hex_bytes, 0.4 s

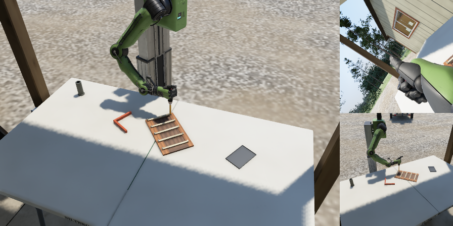R 53 994 1395, 95 -10 29, 28 -5 -96, 0, tips 66 95 80, 23 34 63, 5 31 58, -11 31 60. Base. Camera 1197, -1 65 76, 100 1 0

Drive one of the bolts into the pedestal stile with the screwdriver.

7F97F6800800800800FFF800800800800800800800800800800800800800800800
